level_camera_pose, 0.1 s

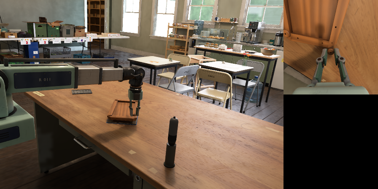R -11 505 1223, 0 100 -1, 98 0 22, 21. Base. Camera 578, 2 31 95, 100 -6 0
R497626556500600499598500522021 B500500500

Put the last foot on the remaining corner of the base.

R497629561500600500598500522016
